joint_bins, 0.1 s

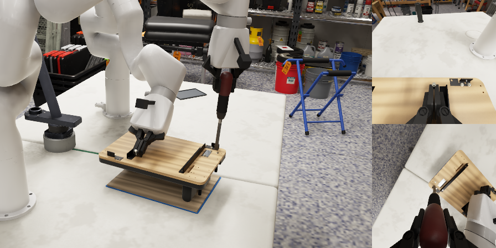R joints 14 20 25 81 -9 82 95, 528 -17 295, -2 -3 -100, -83 -56 3, 34. L joints 102 19 -54 132 102 48 -128, 335 -134 124, -10 -77 -63, -99 13 0, 2. Camera 670 -1010 610, -22 89 -40, 96 26 5

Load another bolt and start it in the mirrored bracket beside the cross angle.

128 128 128 128 128 128 128 1 128 128 128 128 128 128 128 0
